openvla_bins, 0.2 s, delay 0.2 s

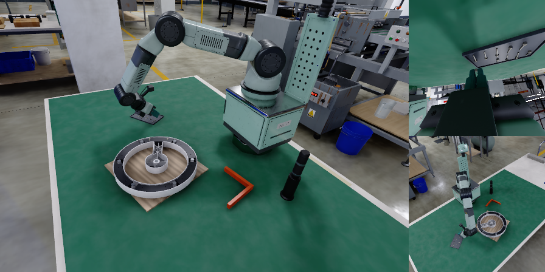R -245 -111 1112, 37 27 89, -81 -39 45, 6. Camera 616, 6 -81 -58

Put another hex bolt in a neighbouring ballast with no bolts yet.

125 135 110 107 119 141 0
